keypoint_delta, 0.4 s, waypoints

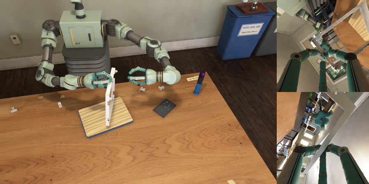R -140 818 853, 99 -15 -8, -15 -99 2, 0, tips 0 -9 142, 5 3 141, -5 3 140. L -29 842 906, -99 11 10, 11 99 -9, 33, tips 0 24 147, 21 -12 146, -22 -13 146. Base. Camera 1165, 1 73 68, 100 -2 0

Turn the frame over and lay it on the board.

R529540503501486497485452499t500520487i477486480m523487481 L466517503498495503501485494t500500500i500500500m500500500 B500499500
